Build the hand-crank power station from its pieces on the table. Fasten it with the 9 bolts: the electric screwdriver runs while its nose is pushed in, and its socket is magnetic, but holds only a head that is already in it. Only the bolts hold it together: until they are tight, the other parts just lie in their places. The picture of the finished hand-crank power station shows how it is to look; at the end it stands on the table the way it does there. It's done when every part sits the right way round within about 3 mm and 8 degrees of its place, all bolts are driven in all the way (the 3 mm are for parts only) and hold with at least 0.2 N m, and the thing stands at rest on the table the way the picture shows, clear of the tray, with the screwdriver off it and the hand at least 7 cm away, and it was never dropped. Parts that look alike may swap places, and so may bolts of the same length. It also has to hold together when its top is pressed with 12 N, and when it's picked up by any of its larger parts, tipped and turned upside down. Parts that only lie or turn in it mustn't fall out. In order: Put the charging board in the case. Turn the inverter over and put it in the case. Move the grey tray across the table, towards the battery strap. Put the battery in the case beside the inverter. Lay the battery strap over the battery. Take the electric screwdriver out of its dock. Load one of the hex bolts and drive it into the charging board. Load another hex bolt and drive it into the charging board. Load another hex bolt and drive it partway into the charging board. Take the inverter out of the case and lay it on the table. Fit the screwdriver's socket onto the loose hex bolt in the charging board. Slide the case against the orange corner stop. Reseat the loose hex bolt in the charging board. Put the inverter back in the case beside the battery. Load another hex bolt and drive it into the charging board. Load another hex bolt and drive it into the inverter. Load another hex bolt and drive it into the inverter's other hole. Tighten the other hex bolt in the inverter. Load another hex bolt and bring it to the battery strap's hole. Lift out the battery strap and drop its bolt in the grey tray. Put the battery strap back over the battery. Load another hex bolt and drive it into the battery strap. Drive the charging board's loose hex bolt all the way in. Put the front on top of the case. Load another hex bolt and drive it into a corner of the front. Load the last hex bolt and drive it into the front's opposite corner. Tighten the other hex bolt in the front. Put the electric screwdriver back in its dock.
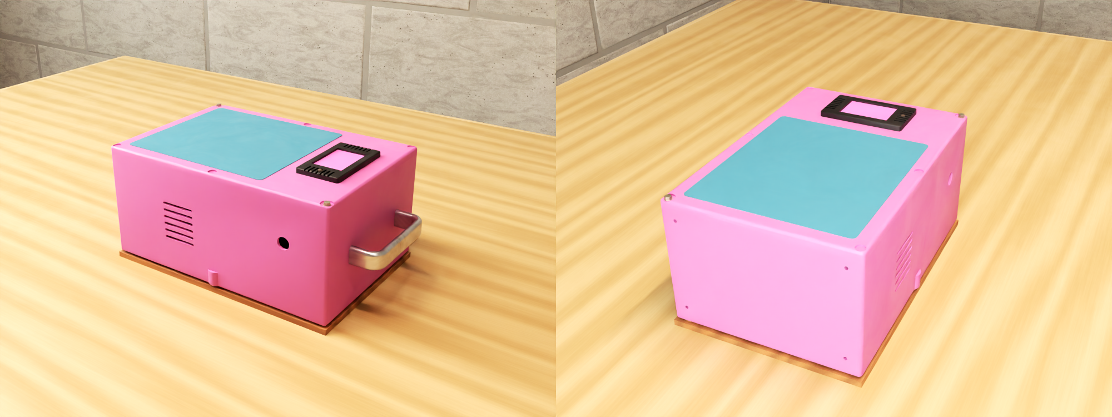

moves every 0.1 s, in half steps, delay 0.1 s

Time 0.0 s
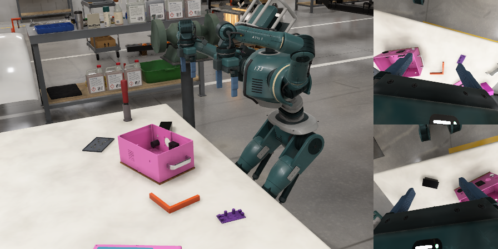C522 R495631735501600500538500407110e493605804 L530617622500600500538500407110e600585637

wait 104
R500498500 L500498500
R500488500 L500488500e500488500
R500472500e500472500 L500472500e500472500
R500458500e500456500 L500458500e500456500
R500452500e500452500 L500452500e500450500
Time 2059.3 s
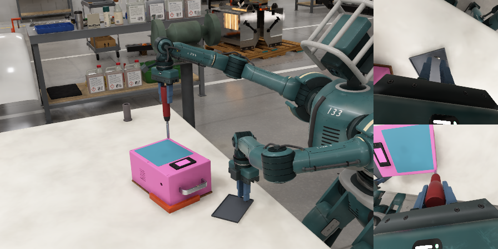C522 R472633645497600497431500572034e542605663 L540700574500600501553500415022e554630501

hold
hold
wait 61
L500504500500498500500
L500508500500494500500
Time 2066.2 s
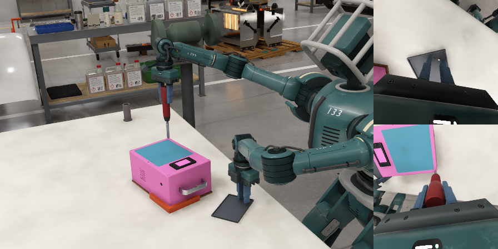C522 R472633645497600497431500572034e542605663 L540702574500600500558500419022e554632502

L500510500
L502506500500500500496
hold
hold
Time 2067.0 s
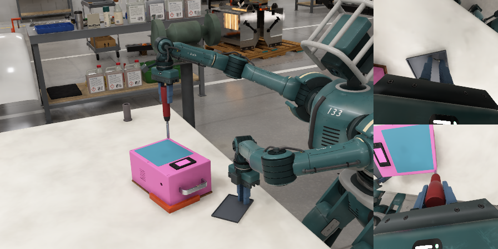C522 R472633645497600497431500572034e542605663 L540704574500600501559501419016e554632502

L500504500500500500496
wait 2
L500502500
L500500500
L498498498
L492494494
L488494492
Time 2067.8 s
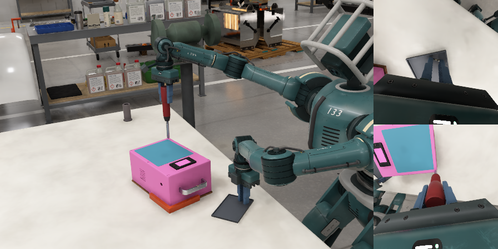C522 R472633645497600497431500572034e542605663 L540704574500600501559501419016e554632501

L486498491
L488504494
L494506496
L498506498500500500515
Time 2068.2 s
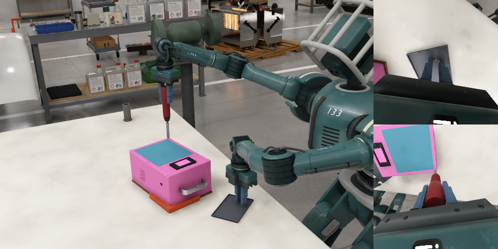C522 R472633645497600497431500572034e542605663 L537703572500600501559501419016e554632500

L500504498500500500507
hold
hold
hold
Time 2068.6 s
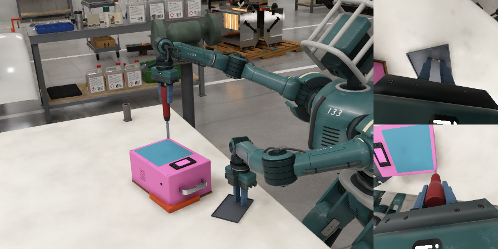C522 R472633645497600497431500572034e542605663 L537704572500600501559501419022e554632500

hold
L502502498
L500498498
L500492498500504500496
L500486502500512500500
L500482502500524500496
L500486504500542500500
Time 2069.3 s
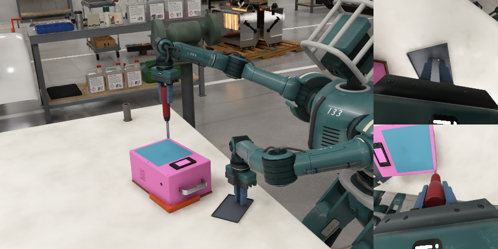C522 R472633645497600497431500572034e542605663 L537702572500600501556501417018e554631500

L500490504500560500496
L502496504500574500500
L502498504500582500500
L502500506500584500500
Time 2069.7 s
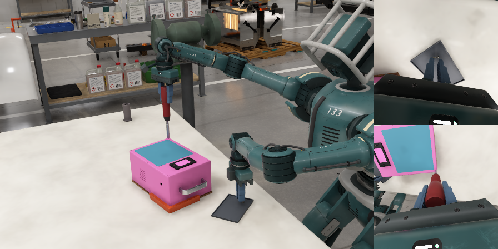C522 R472633645497600497431500572034e542605663 L537700572500600501518500402010e554630501

L500500506500582500500
L500500506500582500500
L500500504500582500503
L500500504500576500500
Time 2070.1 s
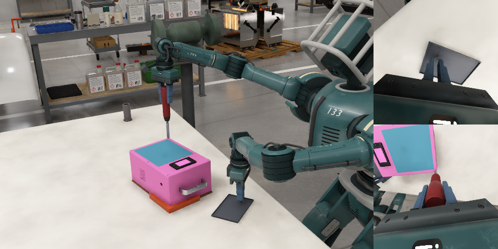C522 R472633645497600497431500572034e542605663 L537700573501600500459501409010e554630502

L500498502500564500497
L500498502500544500500
L500500502500526500497
L500500502500512500500
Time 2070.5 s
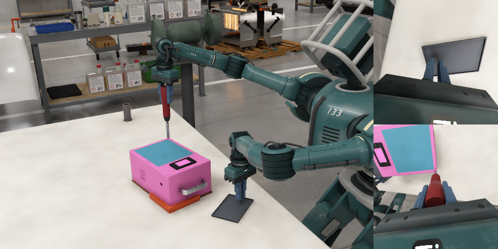C522 R472633645497600497431500572034e542605663 L537700574501600500422501437010e554629502

L502500500
hold
hold
hold
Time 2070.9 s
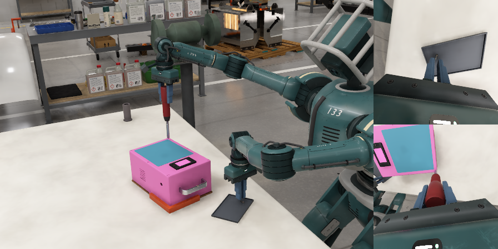C522 R472633645497600497431500572034e542605663 L537700574501600500419501441008e554629503

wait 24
L500502500
L500506500
L500510500500502500500
L500514502500504500500
L500516502
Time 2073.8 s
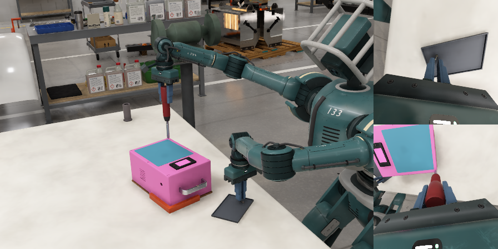C522 R472633645497600497431500572034e542605663 L537701574501600500419501442008e554630503

L500514500
L500510500
hold
hold
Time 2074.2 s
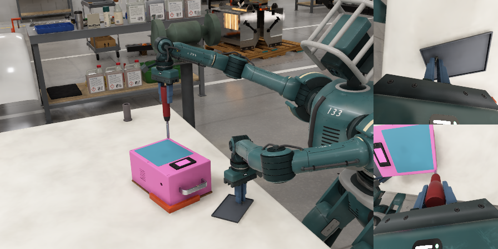C522 R472633645497600497431500572034e542605663 L537704574501600500418501443008e554631503

L500504500500500500492
hold
hold
hold
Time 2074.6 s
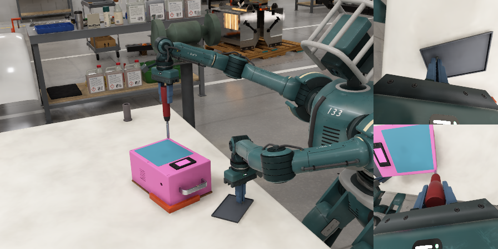C522 R472633645497600497431500572034e542605663 L537704574501600500418500443002e554631503

L500502500
L500496500
L500490500
L500482500
L500480500
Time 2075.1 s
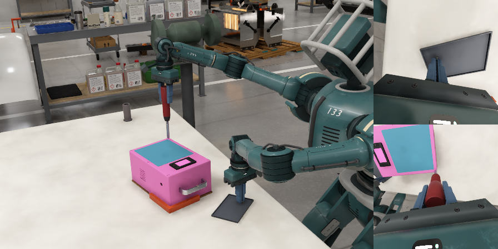C522 R472633645497600497431500572034e542605663 L537703574501600500418501443002e554631503

L500482500
L500486500
hold
hold
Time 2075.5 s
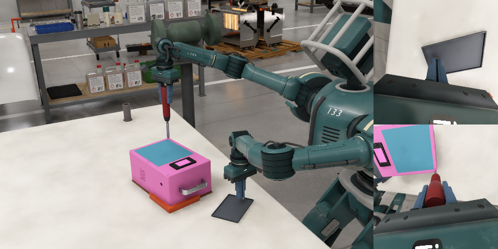C522 R472633645497600497431500572034e542605663 L537699574501600500418501443002e554629503

hold
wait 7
L500498500502498502500
R500492500 L498496500506492502500
R500484500 L496494500510480500500
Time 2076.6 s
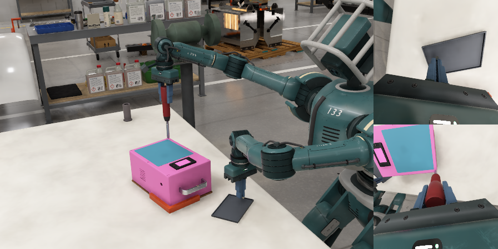C522 R472633645497600497431500572034e542605663 L537699574500600501419501442002e554629502

R500468500 L492492498518466499500
R504460492 L490488498526454497500
R511460480e502474490 L488486496532444495500
R523466465e510472500 L488484496534442491500
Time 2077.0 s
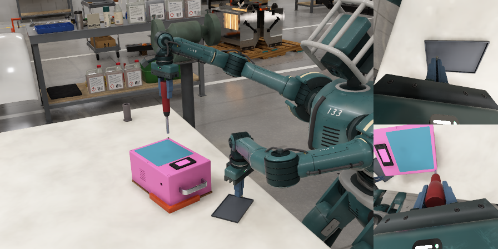C522 R473627644497600497431500572034e542603661 L535697574499599516437512423002e555630495

R538476441e518470511 L486482495536440489500
R549488426e521474517 L486482495537442485500
R555494418 L486480497537442481500
R557494416498502498500e514478507 L488480498537446477500
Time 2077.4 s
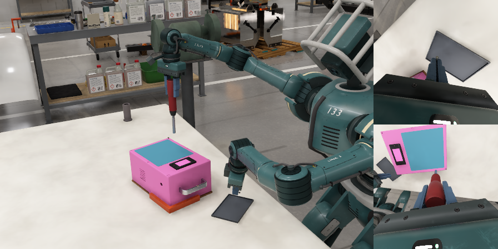C522 R481623631496600498431499572034e545597663 L532693573496592540477538410002e560635482

R557496414 L486480497537448475500
R557498412e504482492 L486478495537450471500
R557498412 L486478495537450467500
R557496414 L486478495539454465500
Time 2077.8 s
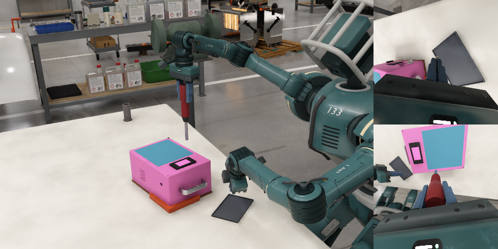C522 R493623613497600498432500573034e547593663 L529688572493579561520561424002e566642473

R555496414 L488478498539456463500
R555498412 L486478495540458459500
R555500414e491478464 L486476495540462457500
R555500416 L484478493540466455500
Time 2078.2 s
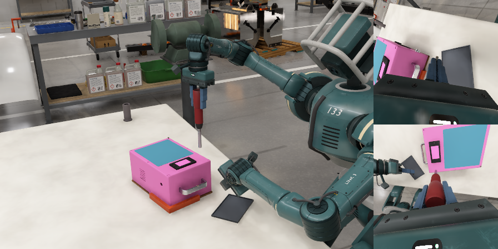C522 R505623595497600498432500573034e545591658 L526684571490561579559567455002e573649466

R553500418 L486478493540468453500
R549502426 L486476493540472453500
R540510441 L486476493540474449500
R527514463 L488476492542478448500
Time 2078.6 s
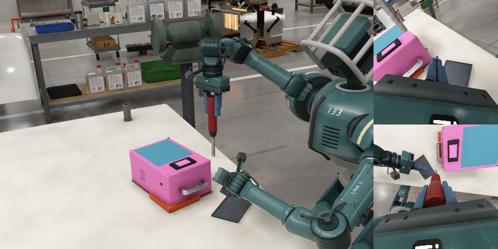C522 R516624579497600498432500573034e543586650 L523679570488540591586550490002e579658464

R515514481 L488476492542482448500
R506510492 L488476496538486449500
L488478506532490457500e507524514
L489484518525492467500
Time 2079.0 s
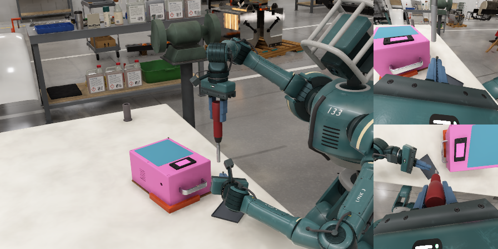C522 R519627575497600498432500573034e542586647 L521674569487517598599513511002e584666465

L491488530515496481500
L493492536508498490500
L495496528
L497498518
